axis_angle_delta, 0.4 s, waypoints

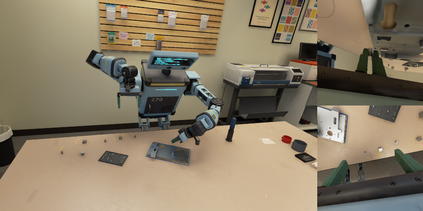R 415 -311 291, 0 0 -100, 0 -100 0, 110. L 490 -22 61, -51 -48 -71, 68 -73 0, 11. Base. Camera 1453 -442 731, -88 27 -38, 26 96 7

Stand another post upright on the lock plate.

right position: 0.0 0.0 0.1; rotation: 0.58 -0.81 0.00 0.1
left position: 0.4 -1.8 -1.3; rotation: -0.60 0.60 0.53 5.8; gripper: 0.7
